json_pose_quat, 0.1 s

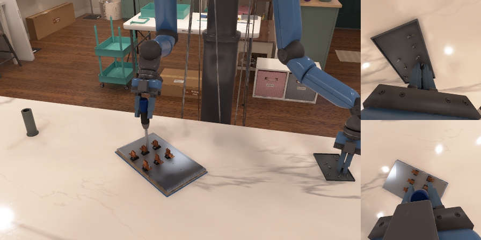R 459 -187 183, 51 2 -86, 0 -100 -2, 35. L 382 511 17, 19 -6 -98, 31 95 0, 8. Camera 1369 166 747, -83 -20 -52, -24 97 0
{"right": {"position": [0.459, -0.187, 0.183], "rotation": [0.008, -0.964, 0.000, -0.264], "gripper": 0.035}, "left": {"position": [0.382, 0.511, 0.017], "rotation": [0.096, 0.155, 0.983, -0.014], "gripper": 0.008}}

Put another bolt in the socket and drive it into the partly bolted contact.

{"right": {"position": [0.459, -0.186, 0.182], "gripper": 0.000}, "left": {"position": [0.381, 0.511, 0.016], "rotation": [0.097, 0.154, 0.983, -0.014]}}
